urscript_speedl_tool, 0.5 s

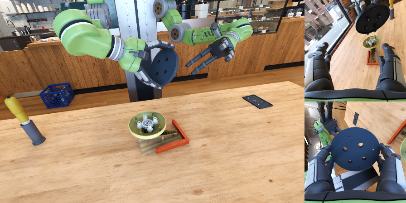R 19 156 463, 74 50 45, -33 86 -40, 114, tips 18 -66 149, 18 65 149, -18 65 149, -18 -65 149. L 172 157 483, -71 25 -66, -47 53 71, 126, tips 18 74 147, 18 -74 147, -18 -74 147, -18 74 147. Base. Camera 437, -4 53 85, 100 7 0

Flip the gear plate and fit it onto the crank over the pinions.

speedl(in_tool([0.009, 0.133, -0.034, -1.08, -0.16, -0.18]), a=5) # right
rq_move(55) # right
set_thumb([0.000, 0.000, 0.000]) # right
set_index([0.000, 0.000, 0.000]) # right
set_middle([0.000, 0.000, 0.000]) # right
set_ring([0.000, 0.000, 0.000]) # right
speedl(in_tool([-0.099, -0.071, -0.114, -0.30, -1.00, -0.19]), a=5) # left
rq_move(0) # left
set_thumb([0.000, 0.000, 0.000]) # left
set_index([0.000, 0.000, 0.000]) # left
set_middle([0.000, 0.000, 0.000]) # left
set_ring([0.000, 0.000, 0.000]) # left
set_base([0.000, 0.000, 0.000])
